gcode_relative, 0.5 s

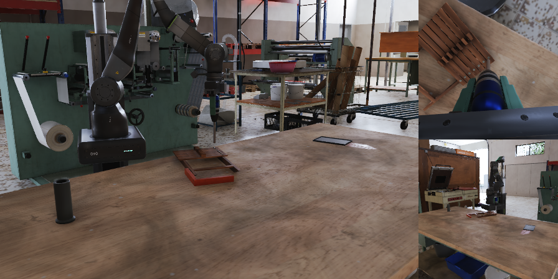R 217 402 177, 0 -1 -100, -81 59 0, 36. Base. Camera 1676 -72 420, -93 29 -23, 30 95 -1

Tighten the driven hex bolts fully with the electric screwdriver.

G91 G1 X-3.1 Y-1.4 Z-21.8 A0.0 B0.0 C0.0 S26.1
